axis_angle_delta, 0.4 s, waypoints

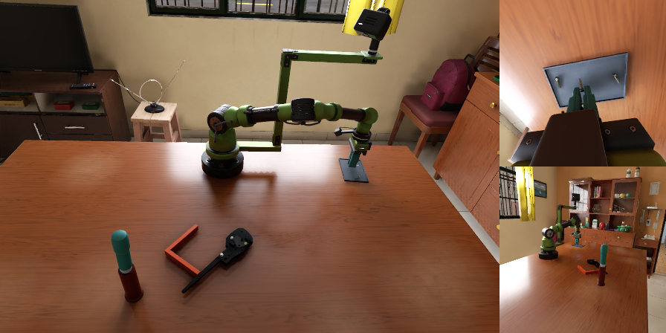R 11 532 30, 0 -2 -100, 99 -10 0, 8. Camera 1037 26 797, -79 7 -61, 4 100 5

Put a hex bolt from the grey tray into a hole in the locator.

position: 10.3 -11.4 1.9; rotation: -0.92 0.01 0.40 22.8; gripper: 0.0
